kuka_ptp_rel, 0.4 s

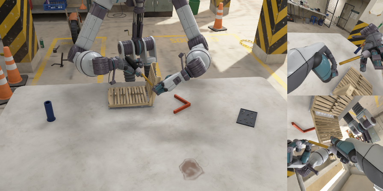R joints 11 33 6 107 -60 96 -17, 495 -207 309, 36 89 26, -72 45 -53, 0, tips 84 118 98, 32 63 104, 7 52 90. L joints 44 10 -42 81 83 -72 4, 574 -194 173, -66 -46 -60, -61 79 6, 0, tips 24 -50 133, 28 -66 135, 9 -54 86. Torso joints 560. Base. Camera 1711 -815 966, -75 37 -54, 44 90 0

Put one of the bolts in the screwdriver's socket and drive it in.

L: PTP_REL {A1 -0.58, A2 -0.36, A3 0.62, A4 -0.51, A5 1.44, A6 -0.68, A7 3.67}
L: SET_thumb({thumb_x -0.9, thumb_y 1.9, thumb_z 1.1})
L: SET_index({index_x -0.7, index_y -1.0, index_z 1.3})
L: SET_middle({middle_x 0.0, middle_y 0.0, middle_z -1.7})
